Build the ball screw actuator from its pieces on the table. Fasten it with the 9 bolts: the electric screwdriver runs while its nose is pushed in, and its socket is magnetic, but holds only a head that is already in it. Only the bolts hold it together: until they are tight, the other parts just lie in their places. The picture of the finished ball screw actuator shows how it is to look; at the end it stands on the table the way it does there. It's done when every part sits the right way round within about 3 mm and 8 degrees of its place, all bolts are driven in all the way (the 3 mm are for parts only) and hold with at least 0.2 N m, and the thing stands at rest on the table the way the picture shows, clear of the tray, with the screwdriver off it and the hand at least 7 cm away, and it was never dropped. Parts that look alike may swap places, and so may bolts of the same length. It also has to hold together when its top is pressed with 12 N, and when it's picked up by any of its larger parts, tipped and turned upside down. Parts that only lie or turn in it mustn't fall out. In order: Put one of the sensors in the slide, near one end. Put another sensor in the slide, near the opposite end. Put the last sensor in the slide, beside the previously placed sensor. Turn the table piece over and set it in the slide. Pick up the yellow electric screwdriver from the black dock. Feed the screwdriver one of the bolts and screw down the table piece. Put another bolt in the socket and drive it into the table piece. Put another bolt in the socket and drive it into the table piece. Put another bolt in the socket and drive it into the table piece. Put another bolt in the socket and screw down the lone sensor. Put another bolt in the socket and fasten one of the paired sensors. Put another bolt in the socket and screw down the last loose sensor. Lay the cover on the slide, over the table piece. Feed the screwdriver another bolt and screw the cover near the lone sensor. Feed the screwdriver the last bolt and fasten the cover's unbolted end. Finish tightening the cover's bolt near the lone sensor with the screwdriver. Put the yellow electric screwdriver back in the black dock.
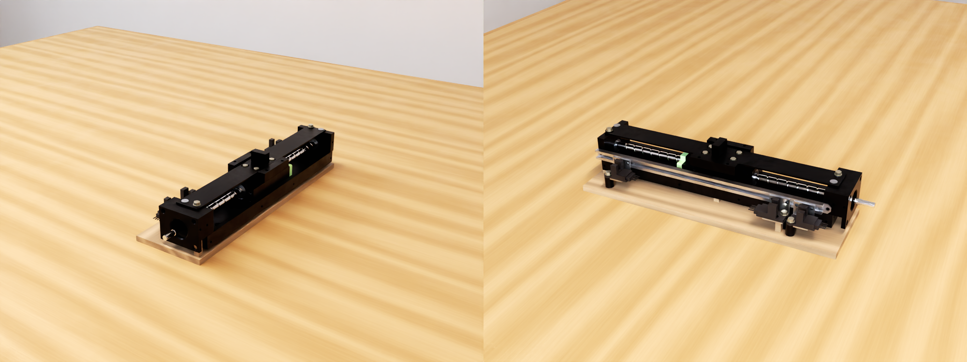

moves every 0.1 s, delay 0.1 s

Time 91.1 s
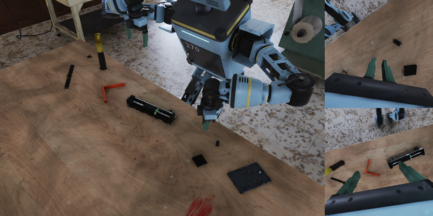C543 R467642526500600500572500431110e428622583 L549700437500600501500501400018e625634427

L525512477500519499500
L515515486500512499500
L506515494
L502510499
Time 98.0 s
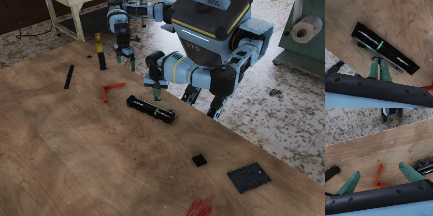C543 R447687541500600500572500431110e430634616 L489693482501600499402501520007e553633439

L466510528500520501500e468504529
L473515523500516501500
L483519514500510501500
L492520506
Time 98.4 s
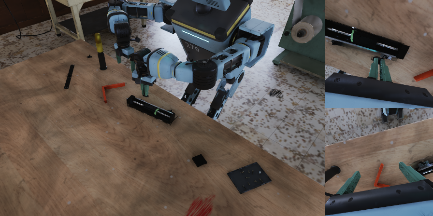C543 R447687541500600500572500431110e429635616 L475698493501600499412501548007e539636451

L498518502500501500500
L501512500
hold
hold
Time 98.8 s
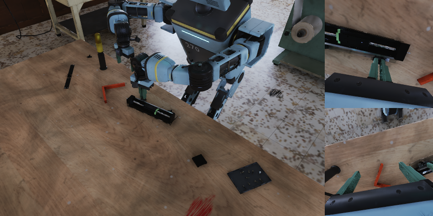C543 R447687541500600500572500431110e429635616 L473705495501600499414501551007e537640454

hold
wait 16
L500502500
L500506500
L501507500
